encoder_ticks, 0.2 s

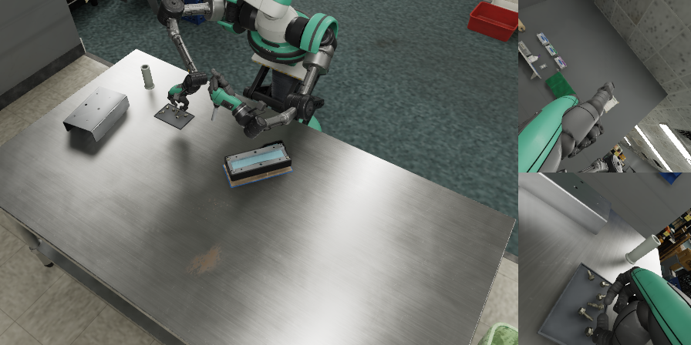R joints 127 29 -120 97 89 -104 154, 536 -199 53, 0 -3 -100, -4 -100 3, 5, tips 18 32 107, 18 62 108, 6 44 74, -10 40 66, -21 39 59. L joints 73 9 -8 63 132 -81 24, 588 81 395, -70 -62 35, -71 61 -34, 0, tips 66 -95 79, 22 -41 73, 5 -39 72, -11 -36 70, -29 -42 72. Torso joints 134. Base. Camera 1542 853 1349, -53 -35 -77, -54 84 -1
3489,2381,679,3155,3061,868,3799,5,18,32,107,18,62,108,6,44,74,-10,40,66,-21,39,59,2882,2156,1962,2764,3544,1123,2325,0,66,-95,79,22,-41,73,5,-39,72,-11,-36,70,-29,-42,72,134,0,0,2048

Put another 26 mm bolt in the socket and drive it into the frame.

3476,2378,680,3147,3054,867,3801,5,17,33,106,18,61,108,7,44,74,-10,40,66,-21,39,59,2881,2156,1961,2755,3543,1119,2319,0,64,-96,79,22,-42,71,5,-41,67,-11,-38,65,-29,-42,71,135,-1,0,2048
